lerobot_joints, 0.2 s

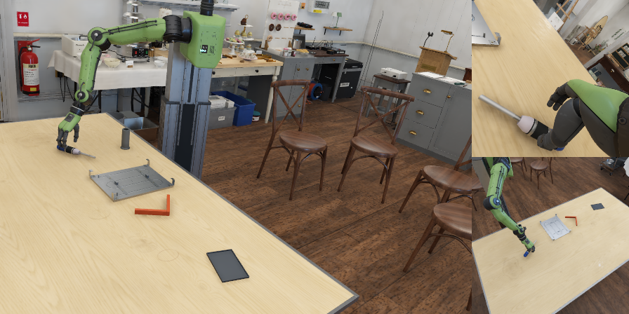R joints -58 68 79 -17 104, 153 -629 820, -13 -1 -99, 69 -72 -8, 58, tips 15 10 125, 24 83 125, 6 84 125, -10 40 66. Torso joints 821. Base. Camera 2065 -723 1657, -82 41 -40, 38 91 15
{"j1.pos": -58.1, "j2.pos": 68.0, "j3.pos": 78.8, "j4.pos": -17.3, "j5.pos": 104.4, "grip.pos": 61, "thumb_x.pos": 14.6, "thumb_y.pos": 10.0, "thumb_z.pos": 124.6, "index_x.pos": 23.5, "index_y.pos": 82.7, "index_z.pos": 125.0, "middle_x.pos": 6.3, "middle_y.pos": 83.7, "middle_z.pos": 125.3, "ring_x.pos": -10.0, "ring_y.pos": 40.5, "ring_z.pos": 66.1, "t1.pos": 821.4, "forward.pos": 0.0, "left.pos": 0.0, "turn_left.pos": 0.0}

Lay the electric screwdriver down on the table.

{"j1.pos": -58.1, "j2.pos": 68.0, "j3.pos": 78.7, "j4.pos": -17.3, "j5.pos": 104.3, "grip.pos": 61, "thumb_x.pos": 14.9, "thumb_y.pos": 9.2, "thumb_z.pos": 124.4, "index_x.pos": 23.5, "index_y.pos": 82.9, "index_z.pos": 125.0, "middle_x.pos": 6.3, "middle_y.pos": 83.4, "middle_z.pos": 125.1, "ring_x.pos": -9.9, "ring_y.pos": 40.5, "ring_z.pos": 66.2, "t1.pos": 821.4, "forward.pos": 0.0, "left.pos": 0.0, "turn_left.pos": 0.0}
